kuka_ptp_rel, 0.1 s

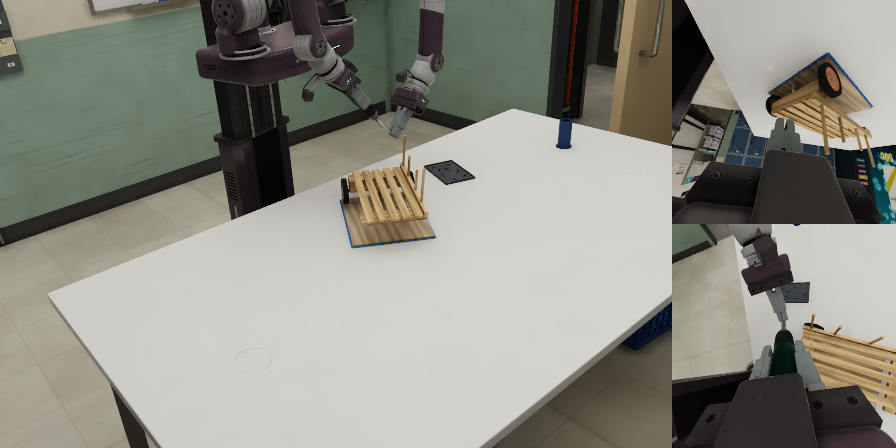R joints -8 -11 79 105 105 38 -163, 290 -21 287, 16 63 -76, 94 -33 -8, 31. L joints 8 49 42 93 71 39 -5, 318 91 166, -16 -63 -76, 97 -25 0, 2. Torso joints 878. Base. Camera 1249 -1344 794, -56 68 -47, 80 60 -8

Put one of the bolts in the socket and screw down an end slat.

R: PTP_REL {A1 0.18, A2 -0.24, A3 0.31, A4 -0.35, A5 -0.74, A6 -0.01, A7 -1.24}
R: GRIP(21.1)
L: GRIP(3.8)
